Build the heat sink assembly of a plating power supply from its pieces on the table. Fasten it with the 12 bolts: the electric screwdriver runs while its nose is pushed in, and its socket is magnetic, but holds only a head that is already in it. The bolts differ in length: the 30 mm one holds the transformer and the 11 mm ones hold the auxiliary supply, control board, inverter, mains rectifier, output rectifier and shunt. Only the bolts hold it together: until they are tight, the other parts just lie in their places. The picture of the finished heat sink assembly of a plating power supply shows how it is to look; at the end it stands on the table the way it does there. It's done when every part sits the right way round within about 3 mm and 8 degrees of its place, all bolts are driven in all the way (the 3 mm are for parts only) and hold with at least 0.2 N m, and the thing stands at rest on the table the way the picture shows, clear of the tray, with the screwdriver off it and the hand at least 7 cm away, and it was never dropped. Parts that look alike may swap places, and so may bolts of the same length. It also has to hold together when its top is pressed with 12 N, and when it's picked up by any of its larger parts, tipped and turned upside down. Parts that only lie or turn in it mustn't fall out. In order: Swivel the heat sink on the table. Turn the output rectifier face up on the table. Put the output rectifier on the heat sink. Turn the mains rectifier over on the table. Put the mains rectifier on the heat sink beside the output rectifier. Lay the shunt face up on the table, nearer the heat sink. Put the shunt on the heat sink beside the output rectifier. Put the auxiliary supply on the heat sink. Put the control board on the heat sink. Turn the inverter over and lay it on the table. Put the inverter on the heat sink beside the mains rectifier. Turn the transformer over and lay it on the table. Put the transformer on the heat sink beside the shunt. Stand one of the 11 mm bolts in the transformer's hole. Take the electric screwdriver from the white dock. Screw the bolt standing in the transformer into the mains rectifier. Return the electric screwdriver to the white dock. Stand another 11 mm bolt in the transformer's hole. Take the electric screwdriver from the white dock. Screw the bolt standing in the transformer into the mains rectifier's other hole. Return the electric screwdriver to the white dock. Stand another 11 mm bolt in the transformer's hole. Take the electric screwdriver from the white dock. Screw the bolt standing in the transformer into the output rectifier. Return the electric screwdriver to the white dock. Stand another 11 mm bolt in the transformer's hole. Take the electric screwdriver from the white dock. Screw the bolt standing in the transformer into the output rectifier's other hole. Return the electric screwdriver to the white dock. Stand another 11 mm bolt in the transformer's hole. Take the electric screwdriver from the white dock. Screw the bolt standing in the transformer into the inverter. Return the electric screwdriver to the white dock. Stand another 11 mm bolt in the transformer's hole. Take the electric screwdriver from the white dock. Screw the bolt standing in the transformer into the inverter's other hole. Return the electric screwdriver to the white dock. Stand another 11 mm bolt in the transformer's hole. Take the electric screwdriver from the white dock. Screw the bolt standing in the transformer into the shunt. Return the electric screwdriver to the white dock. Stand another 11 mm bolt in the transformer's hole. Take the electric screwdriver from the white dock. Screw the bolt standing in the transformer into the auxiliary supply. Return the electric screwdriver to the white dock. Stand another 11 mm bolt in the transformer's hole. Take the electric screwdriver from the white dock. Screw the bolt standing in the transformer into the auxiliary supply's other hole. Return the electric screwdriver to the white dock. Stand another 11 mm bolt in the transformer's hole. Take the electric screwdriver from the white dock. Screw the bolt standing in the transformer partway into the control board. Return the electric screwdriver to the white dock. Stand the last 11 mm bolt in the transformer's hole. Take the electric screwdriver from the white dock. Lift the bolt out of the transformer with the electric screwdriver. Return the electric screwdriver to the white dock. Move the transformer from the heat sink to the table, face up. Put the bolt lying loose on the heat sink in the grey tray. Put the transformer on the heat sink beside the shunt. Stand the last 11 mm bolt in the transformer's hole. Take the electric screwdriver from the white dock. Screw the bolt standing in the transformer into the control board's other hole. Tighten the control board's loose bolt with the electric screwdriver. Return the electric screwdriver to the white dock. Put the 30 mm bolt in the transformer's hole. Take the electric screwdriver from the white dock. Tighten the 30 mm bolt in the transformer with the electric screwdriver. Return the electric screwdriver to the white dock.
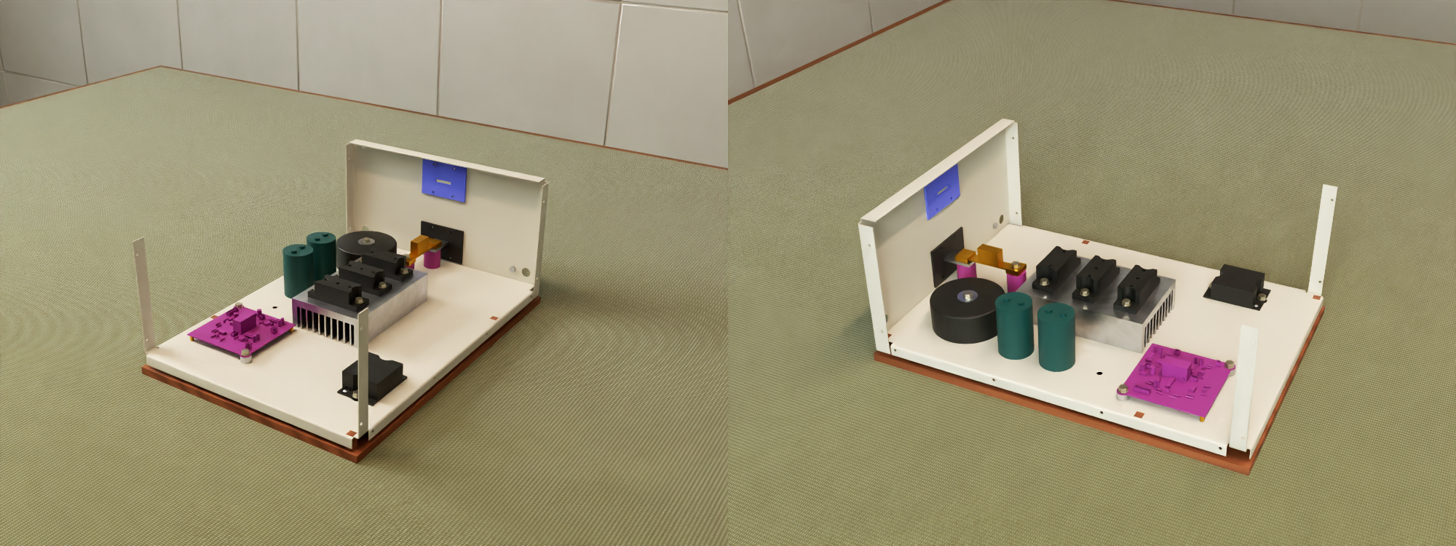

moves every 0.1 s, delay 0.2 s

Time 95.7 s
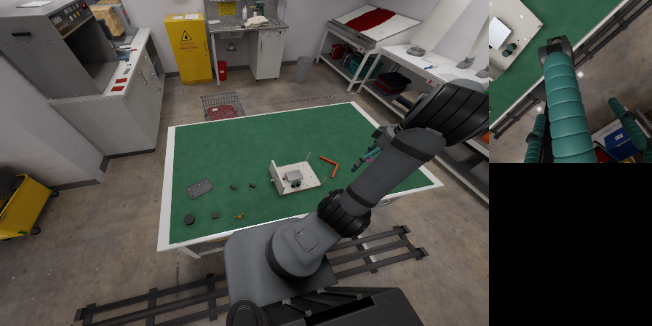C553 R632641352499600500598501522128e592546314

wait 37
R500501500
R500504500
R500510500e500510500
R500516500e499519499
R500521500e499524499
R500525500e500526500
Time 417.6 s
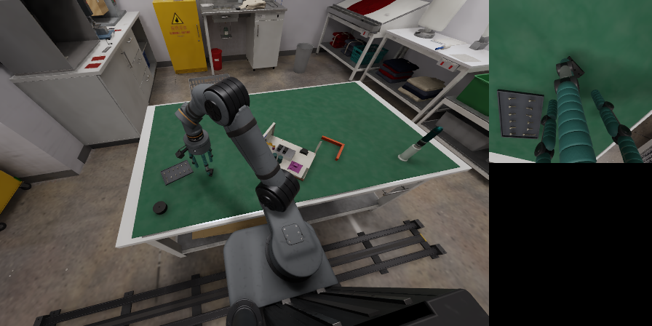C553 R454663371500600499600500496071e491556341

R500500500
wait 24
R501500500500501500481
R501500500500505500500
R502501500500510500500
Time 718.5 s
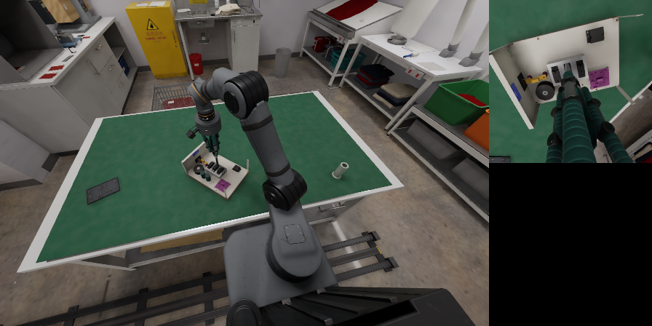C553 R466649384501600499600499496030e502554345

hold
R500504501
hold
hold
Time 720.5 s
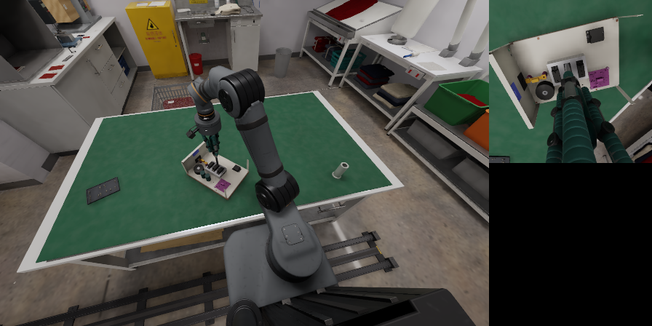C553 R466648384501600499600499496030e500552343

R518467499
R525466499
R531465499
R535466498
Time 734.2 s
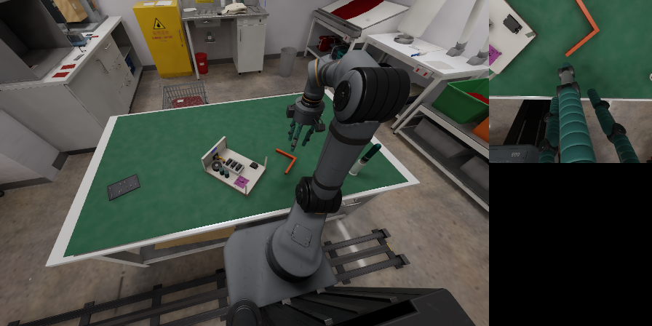C553 R558630377500600500551500586058e556540321

B501568500
B500569500
B500568500
B501566500
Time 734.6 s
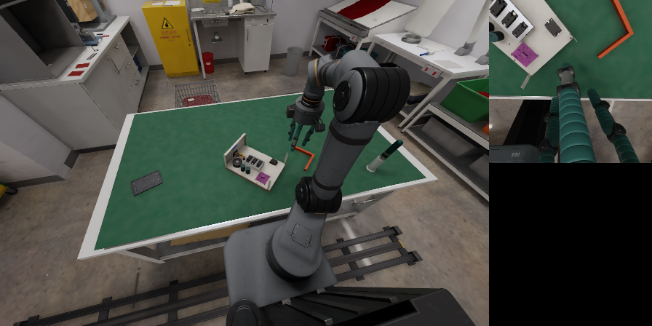C553 R558630377500600500551500586058e557540321

B501562500
B500558500
B500553501
B501547501
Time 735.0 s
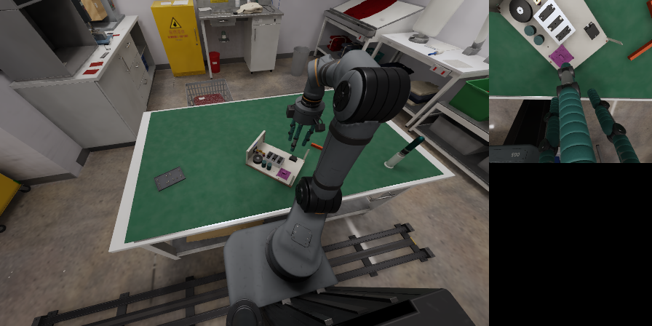C553 R558630377500600500551500586058e557540321

B501540500
B500532500
B500524500
B500515500
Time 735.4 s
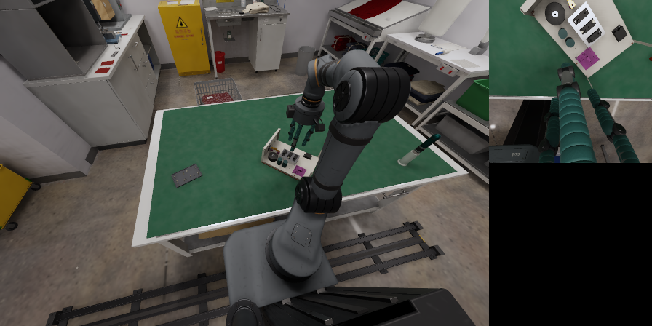C553 R558630377500600500551500586058e557540321

hold
hold
hold
hold
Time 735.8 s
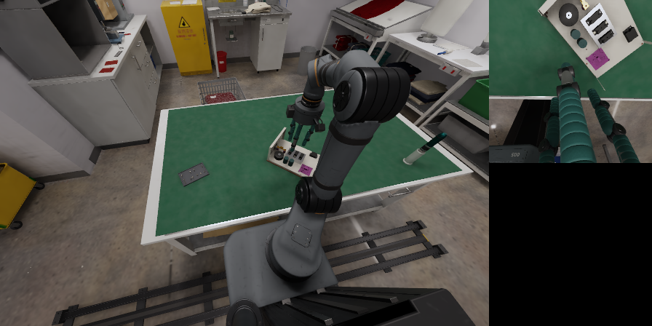C553 R558629377500600500551500586058e557540321

hold
hold
hold
hold
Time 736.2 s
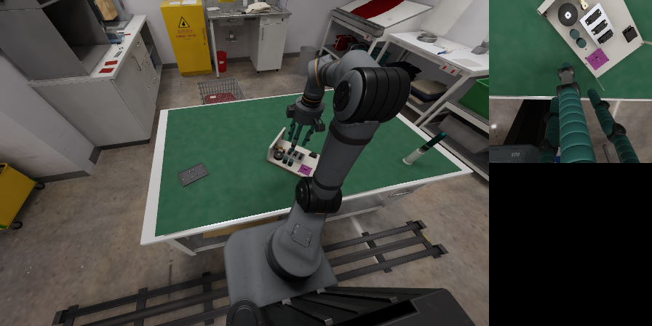C553 R558630377500600500551500586058e557540321

hold
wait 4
R497501500500500500476
R491504500
R482507501
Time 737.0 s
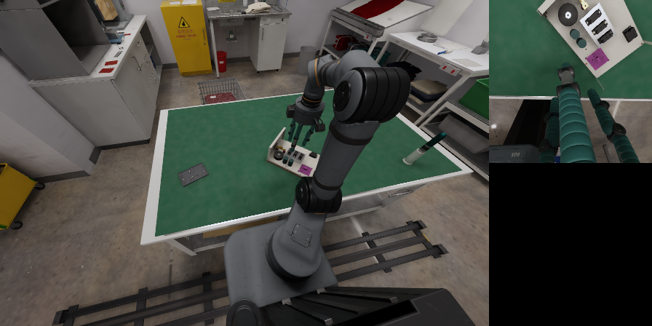C553 R558630377500600500551500586058e557540321

R472511501501500500500
R463514501501500501500
R456516501501500501500
R453518502501500501500
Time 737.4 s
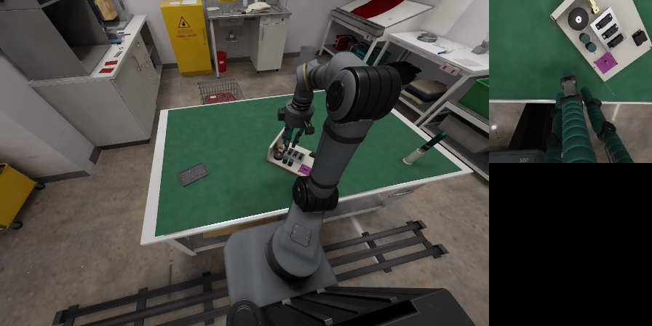C553 R549634378500600500551500586034e554540322

R453518501501500501500
R454518501502500501500
R453518501
R453518501501500501500
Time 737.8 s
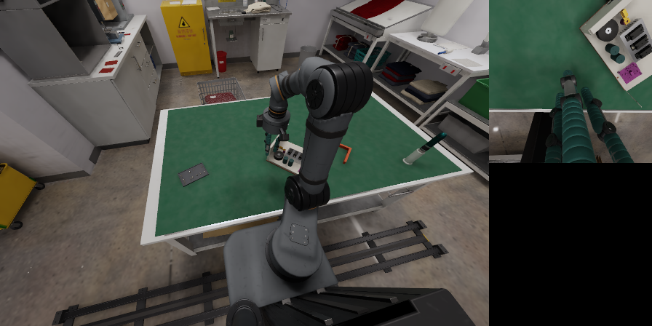C553 R529641378499600501551499586034e545541326

R453517502501500502500
R454517502502500502500
R454517502
R453517502
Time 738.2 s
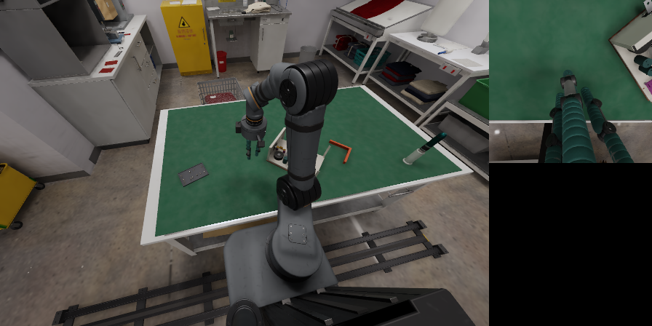C553 R508650379498600503551498586034e533543332

R454517502502500501500
R455518502502500502500
R455518501502499502500
R454519501
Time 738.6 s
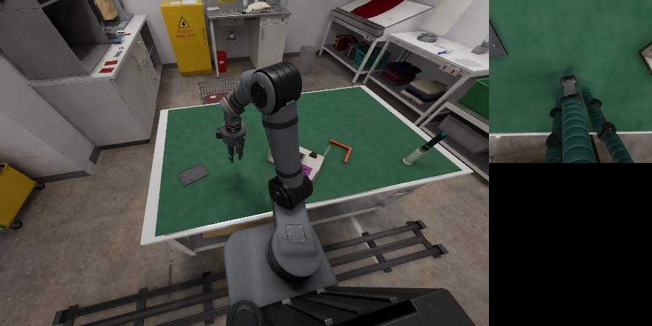C553 R490656379498600504552497586034e518546338

R454519501501500501500
R454518502502500502500
R455518502
R455518502
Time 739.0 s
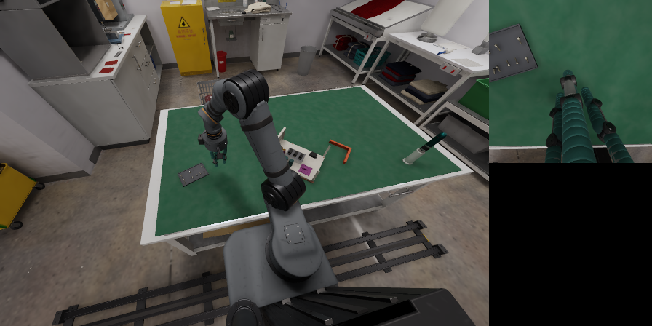C553 R467666380497600506551496586034e502553343

R454517503502500501500
R453517503
R453517502502500502500
R456517502
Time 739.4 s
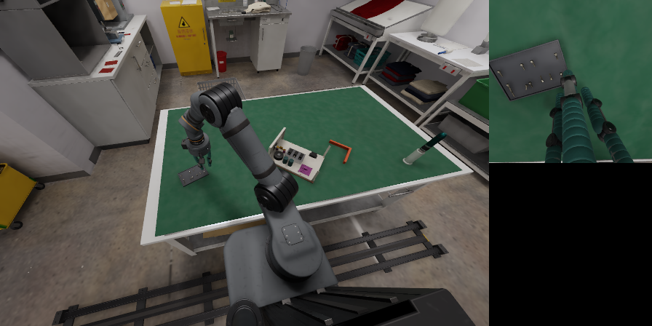C553 R447674380496600508551495586034e487561345

R461516502
R468512502502500501500
R478508502
R489504502
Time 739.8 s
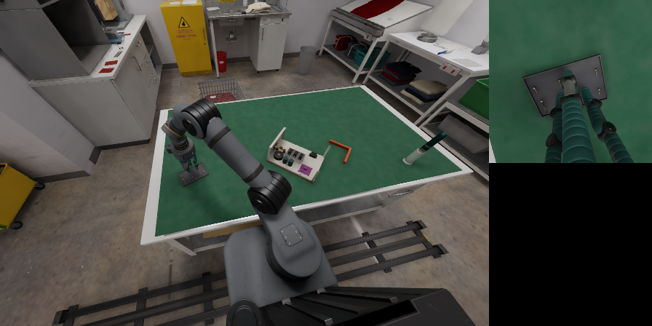C553 R429681381495600509551495586034e472573346

R497501502
hold
hold
hold
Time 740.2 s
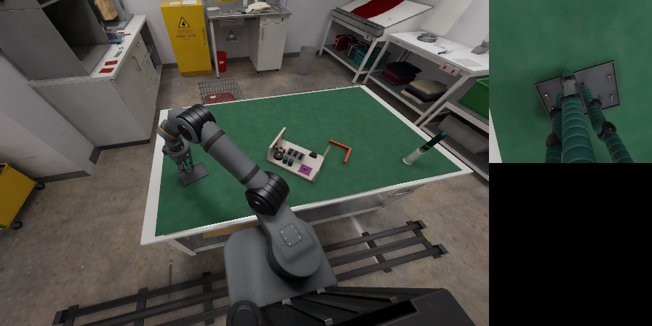C553 R424683381495599510552494586034e467577345

R500500500
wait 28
R500500500500499501500
R499500500499496500500
R498501500499493498500
R496503499497487497500
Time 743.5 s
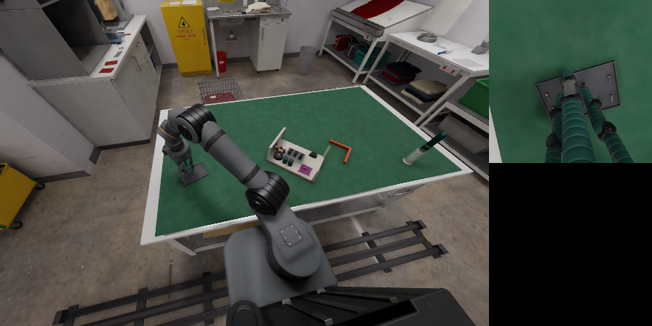C553 R424683381494599510551494586034e468576345

R495504499496480496500
R495504500496479496500
R495504499496480497500
R497505499497485498500
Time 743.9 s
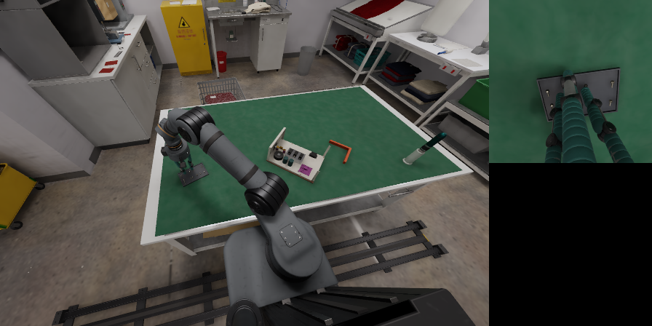C553 R423684381497600505533496594034e466580347

R498505500498492499500
R499504500499497500500
R499502499
R499501498
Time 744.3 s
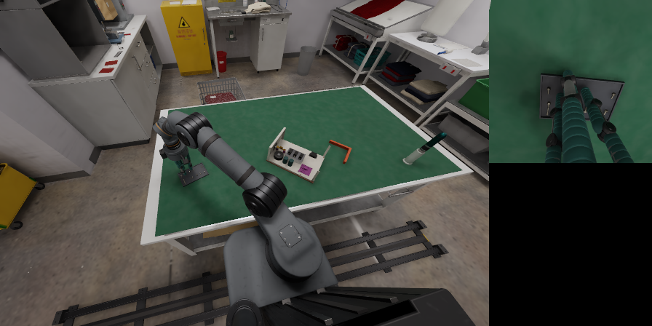C553 R421686381500600500511501599034e463586348

R498500497
R497500497
R497500496
R498500496
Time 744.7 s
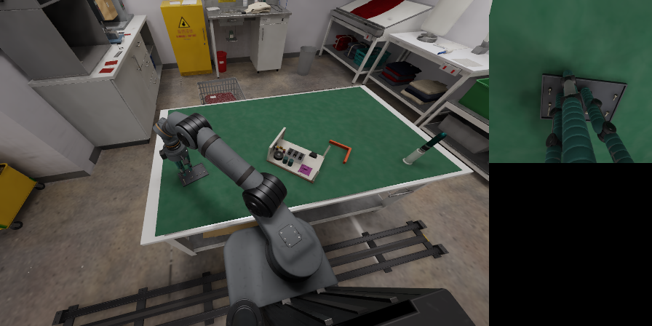C553 R421686380499600499510501599034e463586348

R498500496
R497500496
R497500496
R497500496
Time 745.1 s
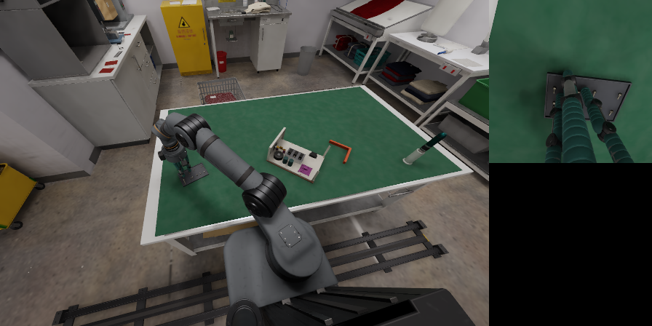C553 R420686378499600499510501599034e462586347

R498500497
R498500497
R498500496
R498499496
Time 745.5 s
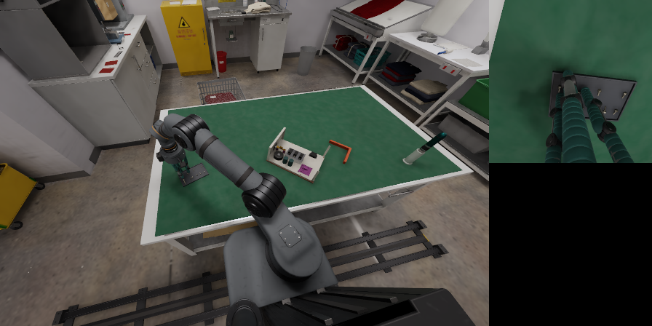C553 R418686376499600499510501599034e461586346

R499498498
R502496500
R505494502
R506493503
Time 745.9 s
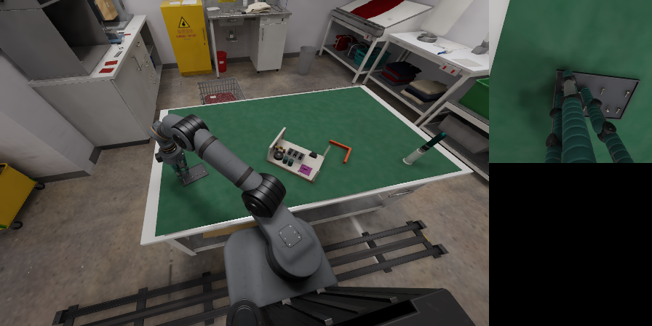C553 R418686375499600499510501599034e461585345

R506494503
R504497501
hold
hold
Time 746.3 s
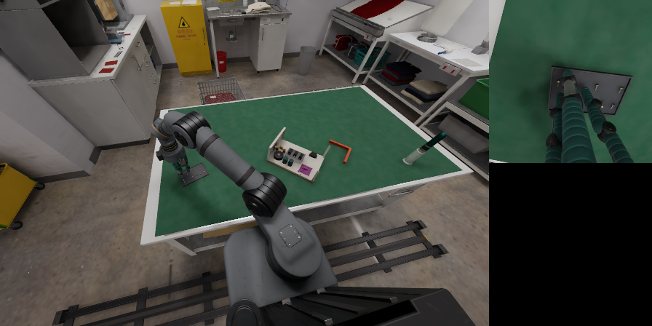C553 R420683376499600499510501599034e463583346

hold
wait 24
R500500500500500500482
R500501500500501500500
R500501500500503500500
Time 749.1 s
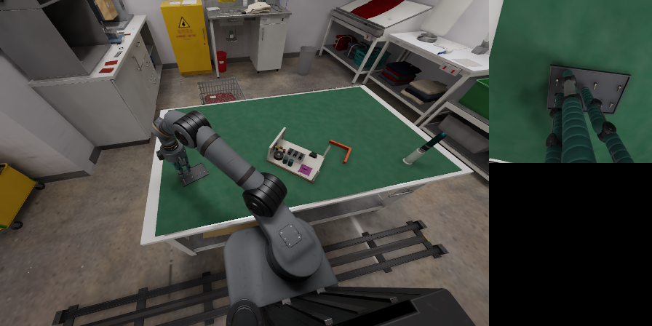C553 R420683376499600499510501599034e463582346

R501503501500505499500
R502504501500506499500
R501505501500507500500
R501505500500508500500
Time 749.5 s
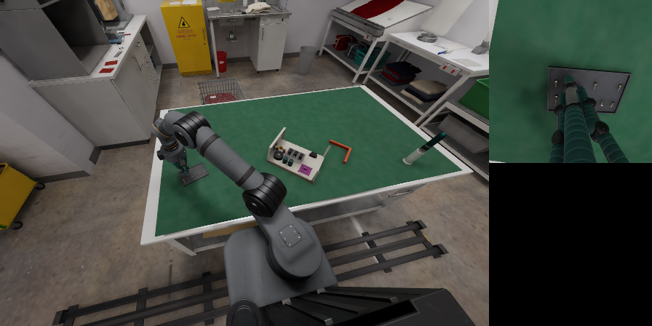C553 R421684376500600499516501599016e463583346

R502505500500506500500
R501504500500503500500
R500503501
R499503501
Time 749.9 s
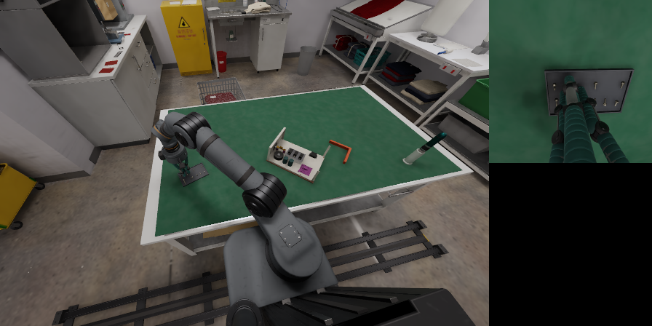C553 R421686377500600499525501597016e463584346

R500503500
hold
R500502500
R500502500
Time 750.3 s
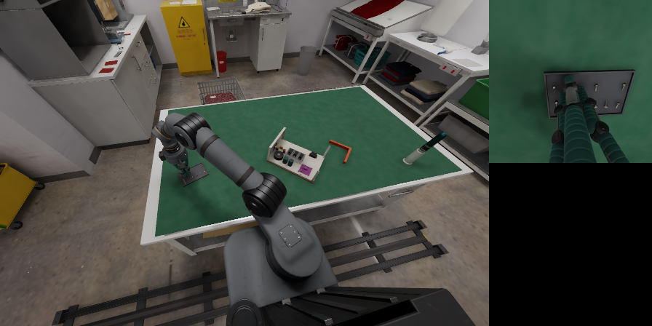C553 R421687377500600499525501597016e463585347

R500503500
hold
R500500500
hold
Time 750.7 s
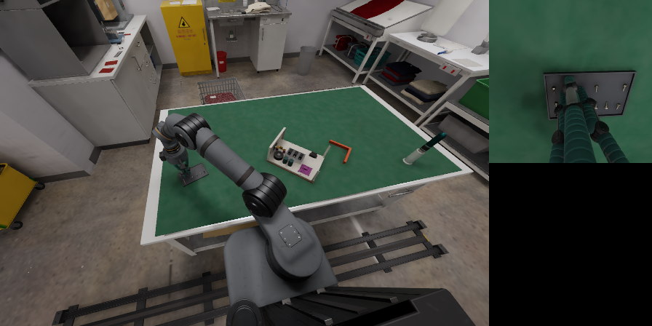C553 R421688377500600499525501597016e462585347

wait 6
R500500500500500500491
hold
hold
hold
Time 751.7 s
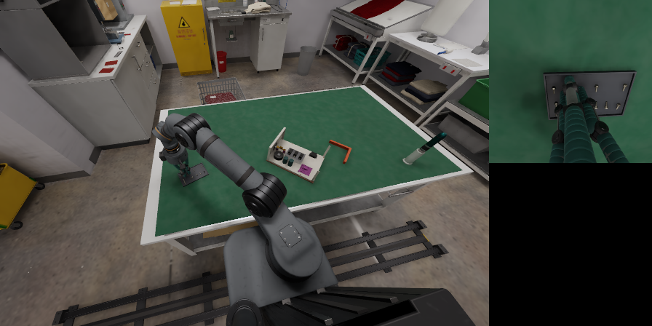C553 R421688377500600499525501597011e462585347

hold
R500500499500500500497
hold
R500500500
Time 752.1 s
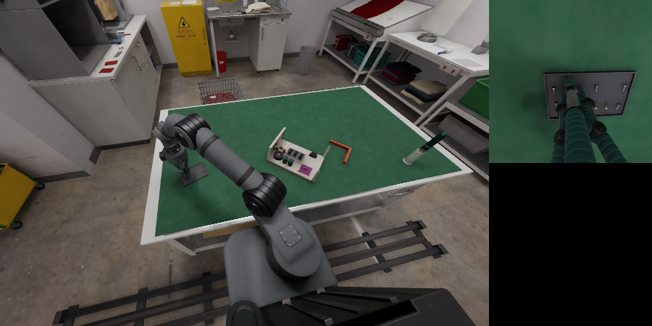C553 R421688377500600499525501597009e462585347

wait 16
R500499500
R500497500500501500500
R500493500500502500500
R502488500500505500500
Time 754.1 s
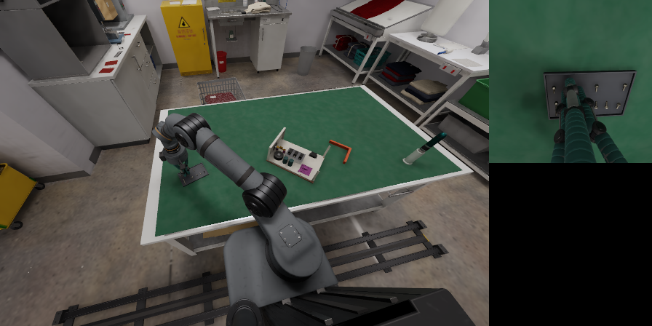C553 R421688377500600499525501597008e462585347

R504481500500512500500
R506475500500521500500
R509470501500529500500
R510468501500534500500
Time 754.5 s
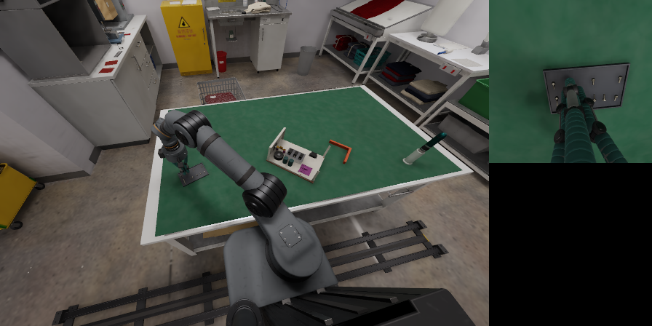C553 R422683377500600499535501594008e464581346

R511467501499536499500
R510467500499537499500
R510467500500538500500
R511468500500537500500
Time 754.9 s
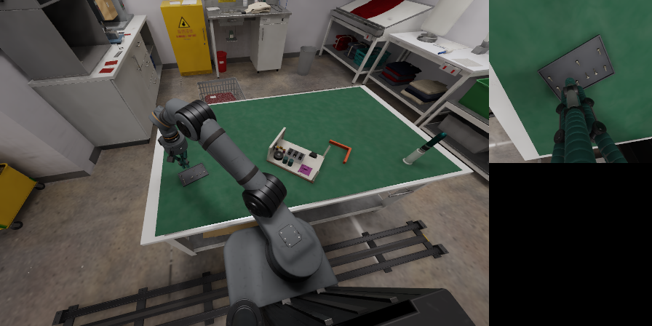C553 R426669377500600499575501566008e469572344

R510470501499533499500
R508475501499528499500
R505482500500520499500
R504489499500512499500
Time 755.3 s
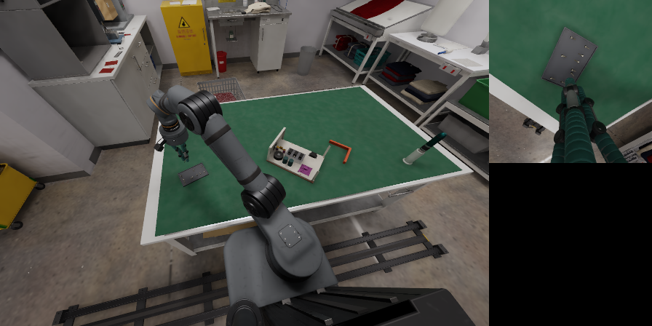C553 R430654377499600499599501517008e474564342

R502495500500506500500
hold
hold
hold
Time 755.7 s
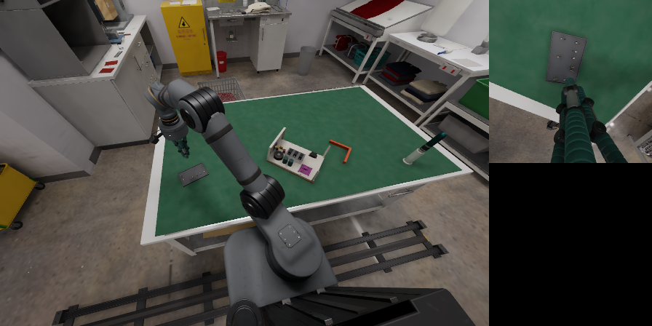C553 R432649377500600499600500496008e476561340

hold
B500497500
B500490500
R501500500 B500480500
R502500500500500500500 B500471500
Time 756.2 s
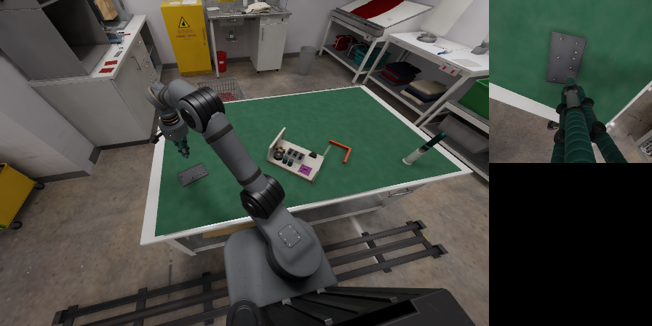C553 R432649377500600499600500495008e476561340

B499463500
B499456500
B500450500
B500444500
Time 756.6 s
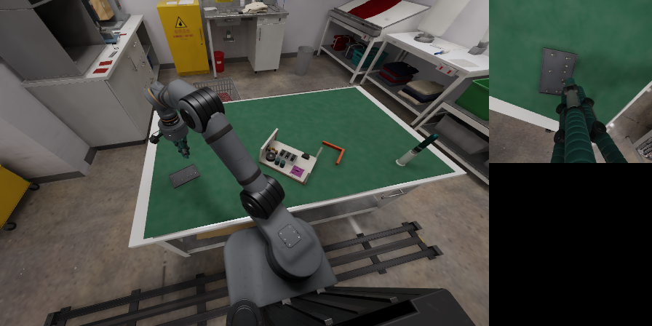C553 R432649377500600499600500495008e473561340

B499439500
R501499500 B499436500
B500433499
B500432499
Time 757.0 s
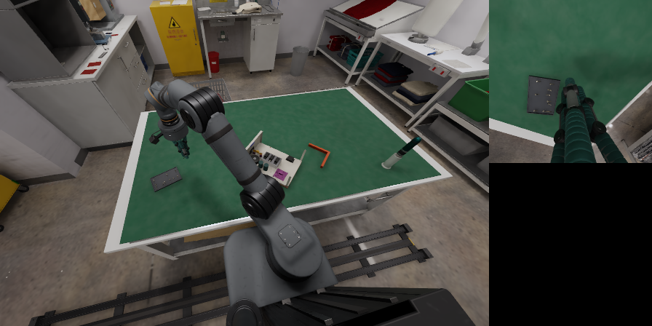C553 R432649377500600499600500495008e472561339

B499431500
B499432500
B500434500
B500437500
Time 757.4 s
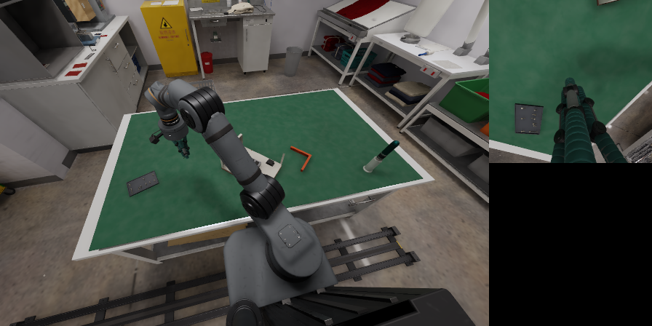C553 R432649377500600499600500495008e476561340

B499441500
B499447500
B500453500
B500459500
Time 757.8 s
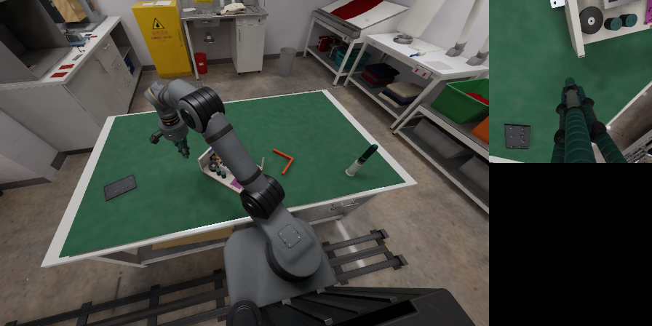C553 R432649377500600499600500495008e472561339

B500466500
B500475500
B499484500
B500492500
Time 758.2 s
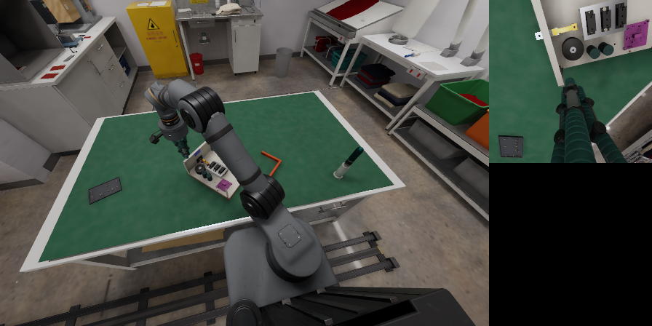C553 R432649377499600499600500495008e474561340

hold
hold
hold
hold
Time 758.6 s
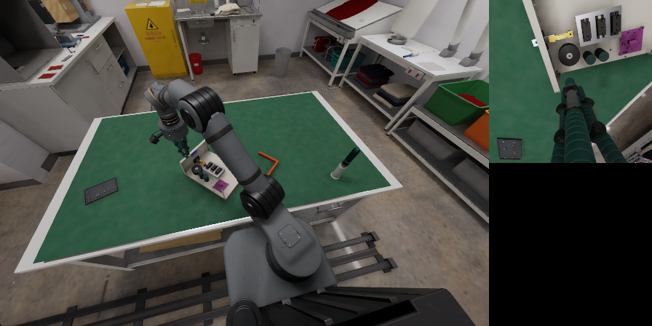C553 R432649377500600499600500495008e475561340

hold
hold
hold
hold
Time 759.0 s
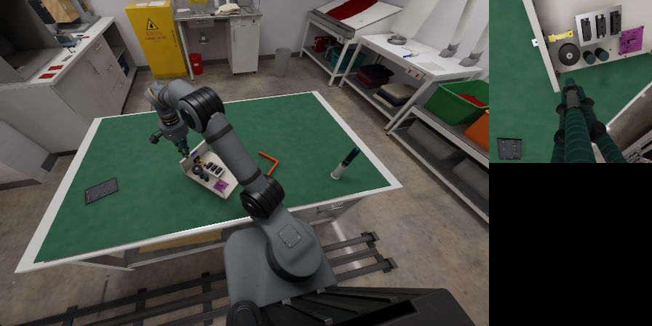C553 R432649377500600499600500495008e475561340

hold
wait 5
R501500500502500499500
R503500501505500497500
R504500502511500493500
